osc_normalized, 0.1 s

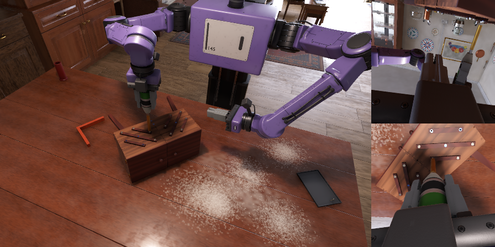R 544 -155 294, 1 0 -100, 26 -97 1, 37. L 428 41 230, -11 -98 -14, 99 -11 0, 2. Base. Camera 1066 182 785, -68 -25 -69, -38 93 3

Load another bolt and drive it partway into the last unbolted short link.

[-0.046, 0.070, 0.048, 0.000, 0.000, 0.000, 0.42, -0.004, -0.015, 0.000, 0.000, 0.000, 0.000, 1.00, 0.000, 0.000, 0.000]
